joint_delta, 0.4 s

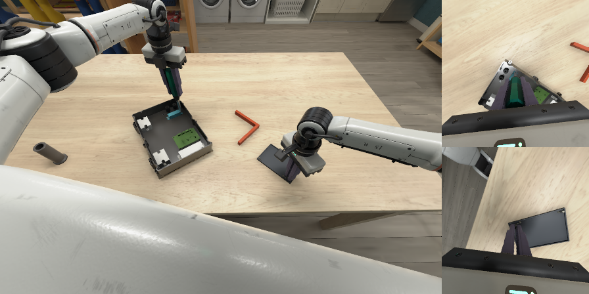R joints 75 32 -100 97 -106 82 -56, 426 -165 19, -4 -13 -99, 82 56 -11, 6. L joints 85 31 -87 46 -93 86 13, 621 326 136, 1 -1 -100, -3 -100 1, 29. Torso joints 374. Base. Camera 137 17 569, 53 13 -84, 24 -97 0

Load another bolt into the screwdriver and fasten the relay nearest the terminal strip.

R502471506463509504490497 L494496499493499495497471
